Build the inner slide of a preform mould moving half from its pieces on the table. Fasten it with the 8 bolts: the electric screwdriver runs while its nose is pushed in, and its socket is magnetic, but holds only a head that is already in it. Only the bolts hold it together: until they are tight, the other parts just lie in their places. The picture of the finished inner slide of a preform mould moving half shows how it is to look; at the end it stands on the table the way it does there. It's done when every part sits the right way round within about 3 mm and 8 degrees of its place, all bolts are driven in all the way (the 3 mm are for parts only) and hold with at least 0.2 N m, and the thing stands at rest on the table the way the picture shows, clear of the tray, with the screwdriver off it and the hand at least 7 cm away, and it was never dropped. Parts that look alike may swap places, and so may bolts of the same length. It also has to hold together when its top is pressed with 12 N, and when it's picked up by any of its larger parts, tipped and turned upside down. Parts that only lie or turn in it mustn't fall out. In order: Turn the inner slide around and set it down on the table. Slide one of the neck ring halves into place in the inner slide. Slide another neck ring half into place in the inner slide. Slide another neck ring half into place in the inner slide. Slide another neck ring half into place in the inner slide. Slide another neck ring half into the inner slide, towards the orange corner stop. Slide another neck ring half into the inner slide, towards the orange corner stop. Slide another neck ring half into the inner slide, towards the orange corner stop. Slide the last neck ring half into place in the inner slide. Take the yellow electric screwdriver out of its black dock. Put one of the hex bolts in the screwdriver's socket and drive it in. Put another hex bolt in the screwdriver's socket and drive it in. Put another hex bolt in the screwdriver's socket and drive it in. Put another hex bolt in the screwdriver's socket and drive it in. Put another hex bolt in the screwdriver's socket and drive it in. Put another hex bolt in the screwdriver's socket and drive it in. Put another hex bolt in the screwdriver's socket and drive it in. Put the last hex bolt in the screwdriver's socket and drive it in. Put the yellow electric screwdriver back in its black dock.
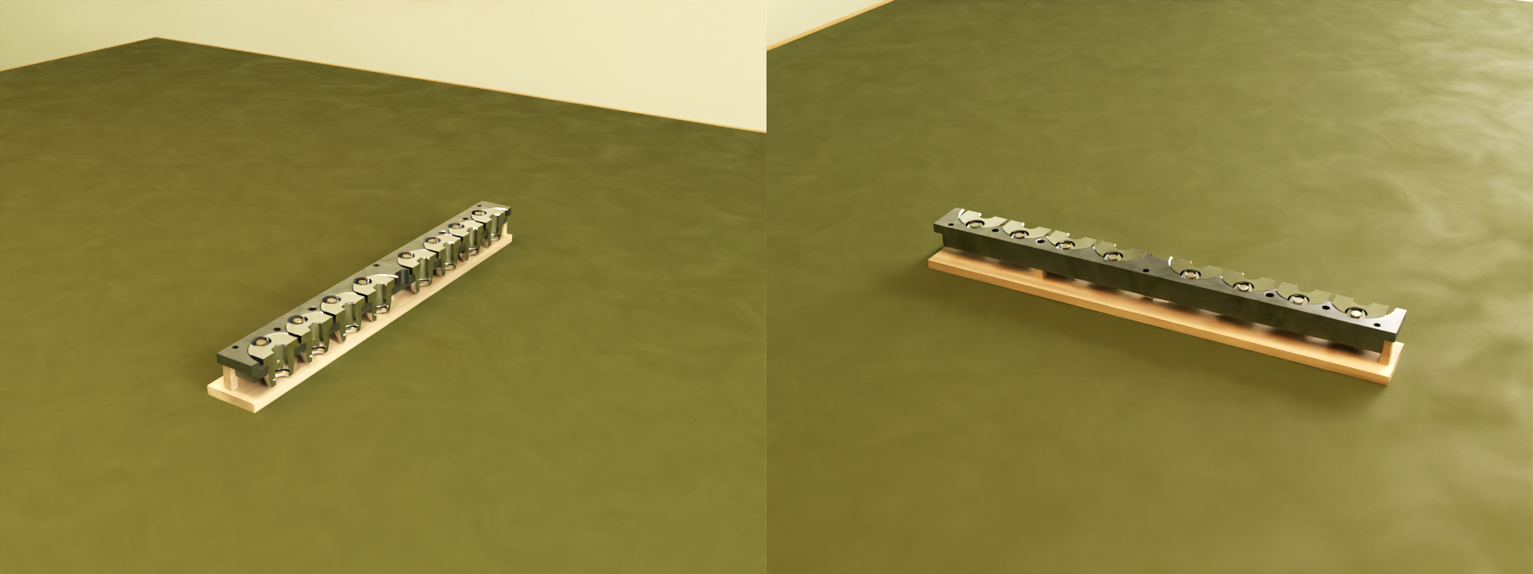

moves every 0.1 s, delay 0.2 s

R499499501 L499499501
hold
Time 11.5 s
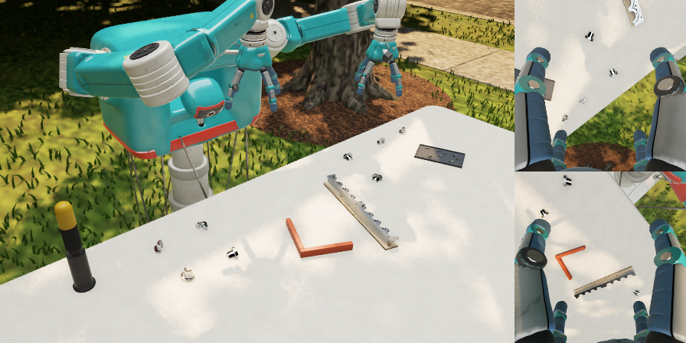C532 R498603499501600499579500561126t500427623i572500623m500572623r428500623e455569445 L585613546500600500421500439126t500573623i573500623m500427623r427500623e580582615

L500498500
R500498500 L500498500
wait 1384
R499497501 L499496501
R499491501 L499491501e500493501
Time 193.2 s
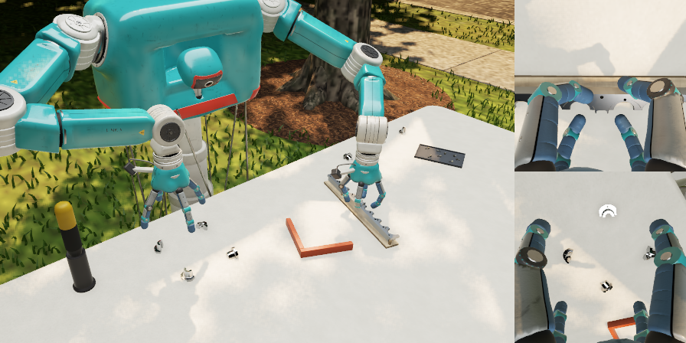C532 R454651451501600499579500562126t500427623i572500623m500572623r428500623e390582422 L570676494500600499408501540054t500534623i519500616m500466623r466500623e577604565

Lt500494500i506500507m500505500r506500500
Lr506500500
Lt500495500i507500507m500504500
Lt500495500i506500507m500505500r506500500
L501508505t500495500i506500506m500505500r506500500
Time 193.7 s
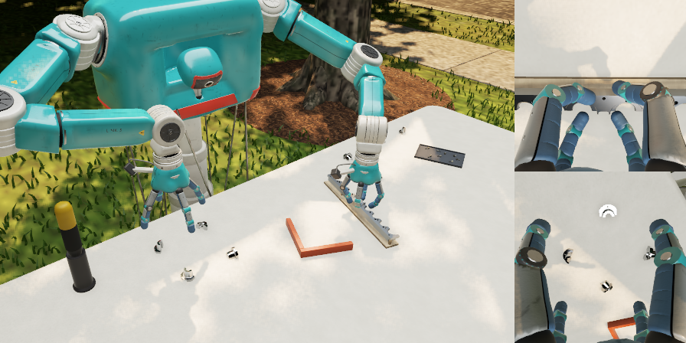C532 R454651451501600500579500562126t500427623i572500623m500572623r428500623e390582422 L570675494500600498409501540040t500526623i516500617m500472623r474500624e576604564

Lt500495500r506500499
Lt500499500i505500506m500505500r502500499
Lt500500499m500505500
Lm500505500
Li505500505m500505500
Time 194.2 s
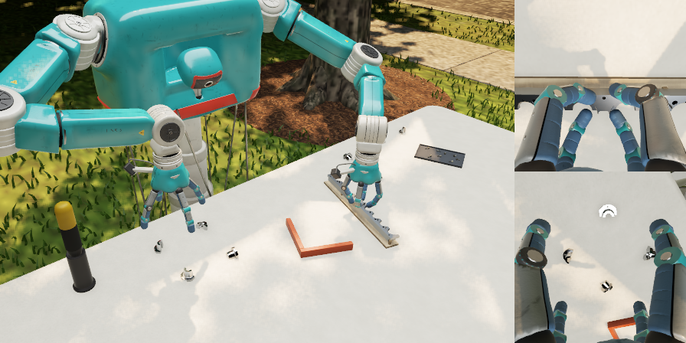C532 R454651451501600500579500562126t500427623i572500623m500572623r428500623e390582422 L570675494500600498409501540031t500523624i515500618m500479623r474500624e576604564

Lm500505500
Lm500505500r502500499
Lm500500499
Li505500505m500500499
L501506506
L502501506t500495498i503500503m500509497r509500497
L502494506502499500500t500493497i499500501m500512495r512500495
L502487506t500495498i500500501m500509497r508500497
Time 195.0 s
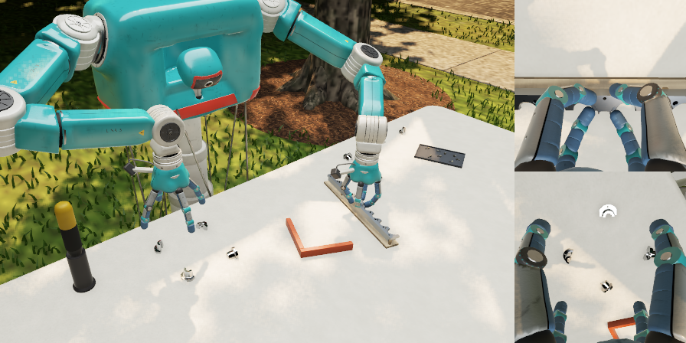C532 R454651451501600500579500562126t500427623i572500623m500572623r428500623e390582422 L570675494500600498409501540027t500523623i515500619m500482623r475500623e577604564

L500483504501494500500t500496499i498500500m500507497r505500498
L496484504500486500500t500497500i498500500m500504499r503500500
L494489504500480500500t500497499i496500499m500504499r504500499
L493494505500477500500t500495498i494500498m500505498r505500498
L493497505500476500500t500495498i493500498m500506498r506500498
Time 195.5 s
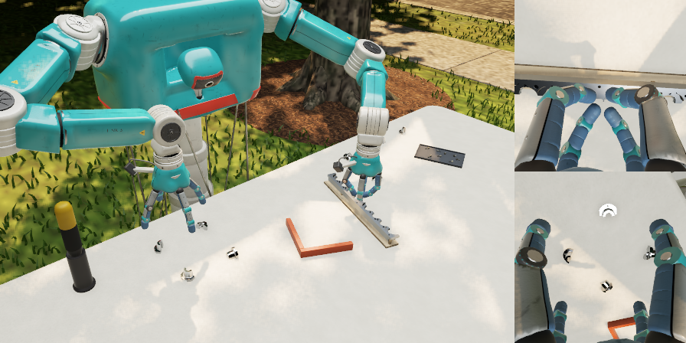C532 R454651450501600500579500562126t500427623i572500623m500572623r428500623e390582422 L570669496500600499404500527010t500516621i515500620m500493619r485500620e578602567

L492498505500475500500t500495498i494500497m500506497r506500498
L492498505500475500500t500495499i494500497m500506497r506500498
L492498505500475500500t500495499i493500497m500507496r507500497
L493498505500475500500t500496498i491500496m500509495r508500496
L493499505500475500500t500495498i490500495m500510494r510500495e496509505
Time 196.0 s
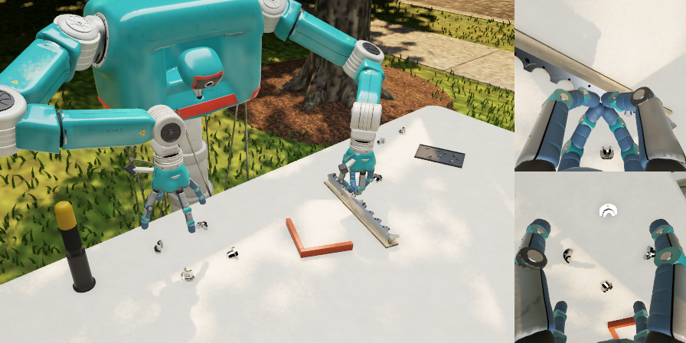C532 R454651450501600500579500562126t500427623i572500623m500572623r428500623e390582422 L566668498500600499402500481000t500510619i510500618m500497618r490500618e578604569

L493499505500474500500t500494497i488500494m500512493r511500494
L494498505500475500500t500494497i488500493m500513492r512500493
L494498505500475500500t500493496i486500492m500514491r513500492
L494498506500475500500t500492496i485500491m500515490r515500492
L494499506500475500500t500491495i484500490m500516489r516500491
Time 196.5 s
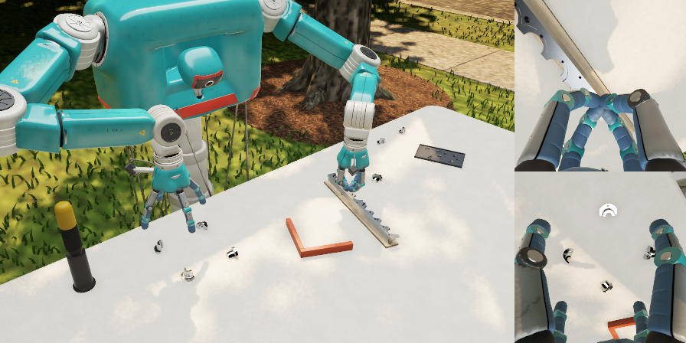C532 R454651450501600500579500562126t500427623i572500623m500572623r428500623e390582422 L562668500500600499421500438000t500508619i508500619m500498618r492500618e576608572

L494498506500475500500t500490494i483500488m500517487r517500489
L493498506501475500500t500489493i481500487m500519485r518500487
L494498505500475500500t500488492i480500486m500520484r519500486
L493498504500475500500t500488492i479500486m500521484r520500486
L492498505500475500500t500487491i479500484m500522482r521500484e494511503
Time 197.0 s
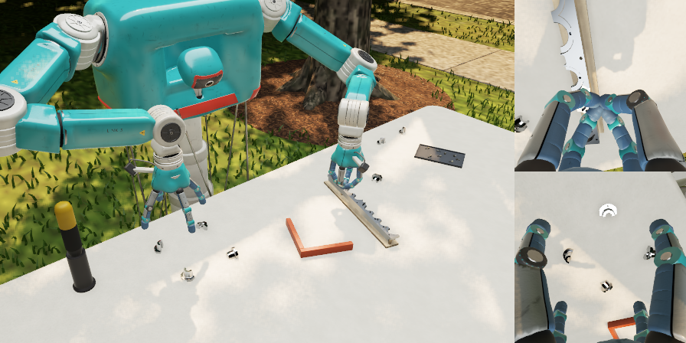C532 R454651451501600500579500562126t500427623i572500623m500572623r428500623e390582422 L559668503500600500458500409000t500507619i508500619m500498619r492500619e575612574

L492498505500475500500t500486490i478500483m500523481r522500483
L493499505500475500500t500485490i477500482m500524480r523500483
L494499505500474499500
L493499505500475500500i476500482
L493500504500477500500r523500482
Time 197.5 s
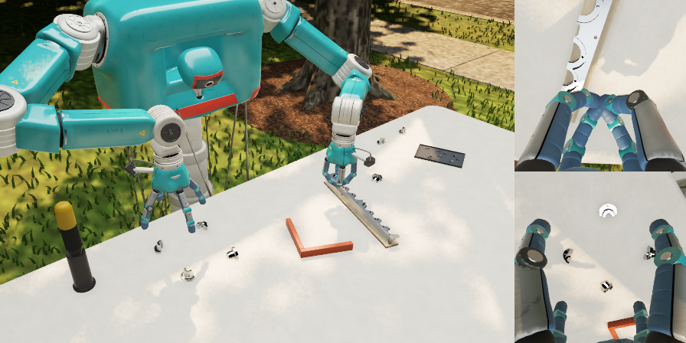C532 R454651451501600500579500562126t500427623i572500623m500572623r428500623e390582422 L556668505500600500505500400000t500507619i507500619m500498619r493500619e572617577

L495503504500481500500
L497504503500487500500t500485489i476500481m500525479
L499504502500494500500
L499502501500498500500
L499500501
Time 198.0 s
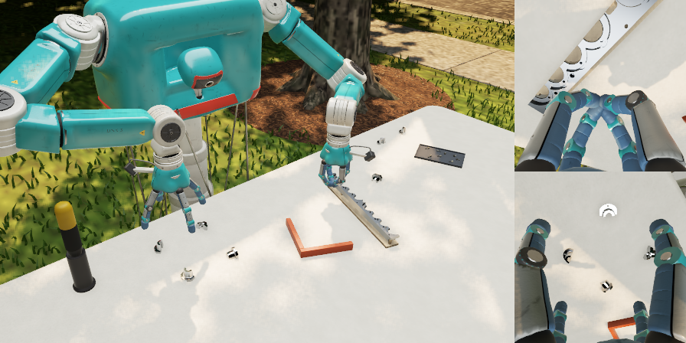C532 R454651450501600500579500562126t500427623i572500623m500572623r428500623e390582422 L553670507500600500538500408000t500506619i507500619m500498619r493500619e569621578

hold
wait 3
L500497500m500524479
L500491500t500491494i484500488m500516487r516500489
L499484500t500502500i498500498m500499498r502500498
L499480501t500518504i517500504m500478504r483500504
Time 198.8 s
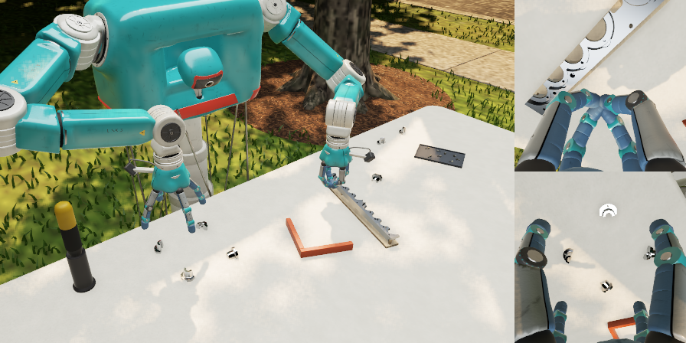C532 R454651450501600500579500562126t500427623i572500623m500572623r428500623e390582422 L553670507500600500539500408000t500507619i507500619m500499619r493500619e569620578

L500479501t500512504i510500504m500484504r490500504
L500483501t500516503i516500503m500479504r484500503
L500488500t500516501i518500501m500479502r482500502
L499493500t500522500i524500500m500475500r476500500
Lt500520500i521500500m500478500r479500500
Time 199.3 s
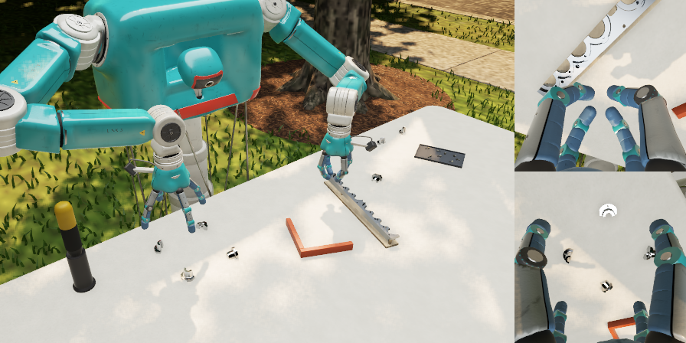C532 R454651450501600500579500562126t500427623i572500623m500572623r428500623e390582422 L553662507500600500539500408029t500522623i521500623m500480623r479500623e571617577

hold
hold
hold
hold
hold
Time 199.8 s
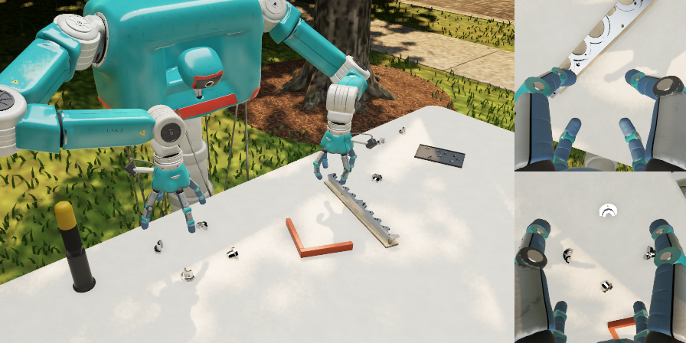C532 R454651450501600500579500562126t500427623i572500623m500572623r428500623e390582422 L553661507500600500539500408076t500545623i544500623m500456623r456500623e571617577

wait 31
L501498500500502500500
L503499498500513500500
L506500496500525500500
L508501494500533500500
L509501493500537500500
L509500493500538500500
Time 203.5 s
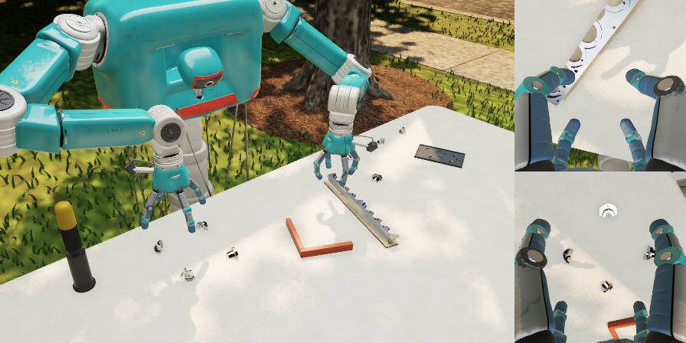C532 R454651450501600500579500562126t500427623i572500623m500572623r428500623e390582422 L555661506500600500514500401076t500545623i544500623m500455623r456500623e574614576

L509500494500538500500
L510500494499538500500
L509501493499538500500
L509501493500538500500
L508500493500538500500
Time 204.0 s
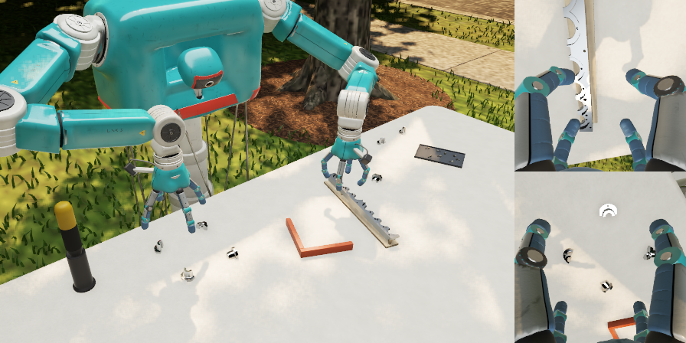C532 R454651450501600500579500562126t500427623i572500623m500572623r428500623e390582422 L560663502500600500446500416076t500545623i544500623m500455623r456500623e577607572

L508500494500539500500
L509500494500539500500
L510500494500538500500
L509500494500538500500
L509500494499538500500
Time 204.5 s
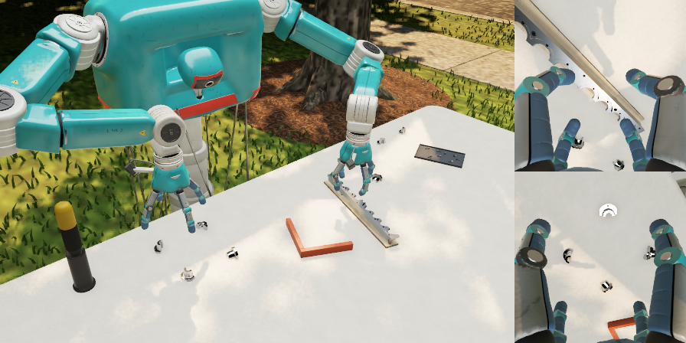C532 R454651450501600500579500562126t500427623i572500623m500572623r428500623e390582422 L566664498500600500402500479076t500545623i544500623m500455623r456500623e579602569

L509500494499536500500
L507500495500530500500
L505499496500522500500
L503498498500512500500
hold
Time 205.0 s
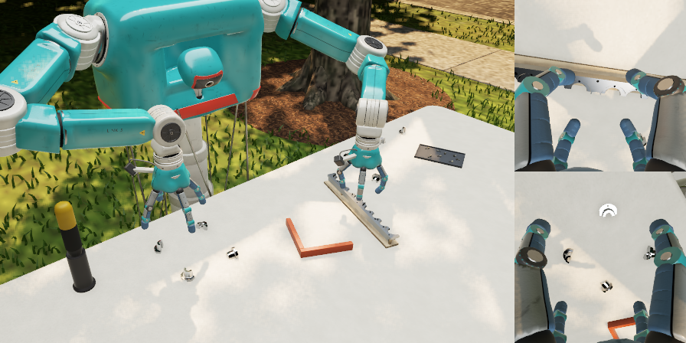C532 R454651450501600500579500562126t500427623i572500623m500572623r428500623e390582422 L570665495500600500406500534076t500545623i544500623m500455623r456500623e579598566

hold
hold
hold
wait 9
L499500501t500499500i499500500m500501500r501500500
L499507500t500492499i488500499m500512499r512500499
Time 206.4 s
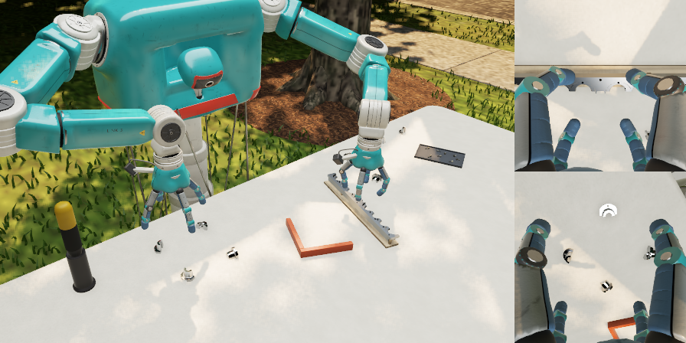C532 R454651450501600500579500562126t500427623i572500623m500572623r428500623e390582422 L570665495500600500408500540076t500545623i544500623m500455623r456500623e579598565

L499513500t500484497i477500495m500523495r522500495
L500516500t500476493i467500489m500533489r533500489
L500516500t500478494i472500490m500528490r528500490
L499515501t500505503i510500504m500490504r490500504
L499513501t500512505i519500508m500481508r481500508
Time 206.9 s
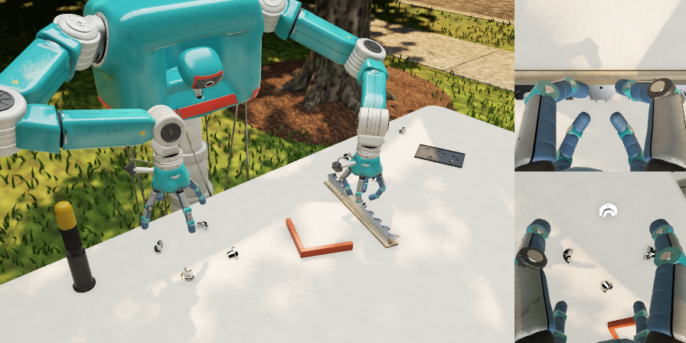C532 R454651450501600500579500562126t500427623i572500623m500572623r428500623e390582422 L570672495500600500408500540025t500523618i516500616m500484615r484500615e578602565

L499510501e496509501
L500509502500499500500i517500505
Li521500506
Lt500495500i508500507m500505500r505500500
Lt500495500i507500507m500505500
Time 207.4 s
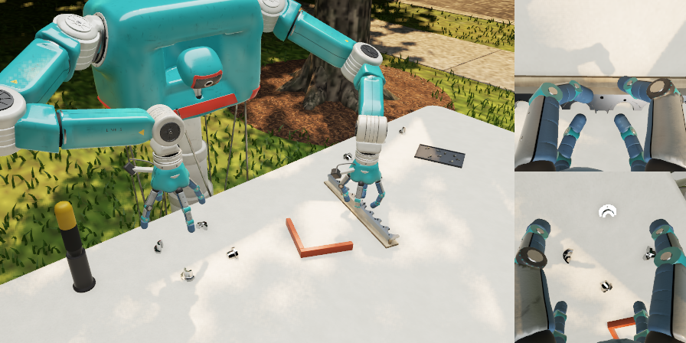C532 R454651451501600499579500562126t500427623i572500623m500572623r428500623e390582422 L570676494500600498408501540055t500534623i519500616m500466623r466500623e577604565

Lt500495500i506500507m500505500
Lt500495500i506500507m500505500r505500500
Lt500495500m500505500r505500500
Lt500495500i506500506m500505500r505500500
Lt500495500i505500506m500505500r505500500
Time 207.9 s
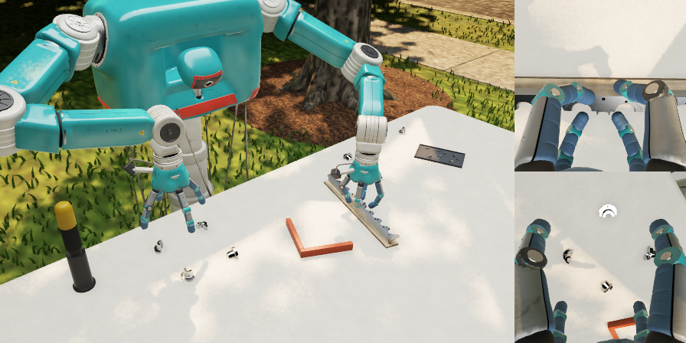C532 R454651451501600500579500562126t500427623i572500623m500572623r428500623e390582422 L570675494500600498408501540041t500527623i516500617m500472623r473500623e577604565

L501508505t500495500m500505500r505500500
Lt500495500m500505500r506500500
Lt500497500m500505500r507500499
Lt500501500i504500505m500505500r507500499
Lm500506500r505500499
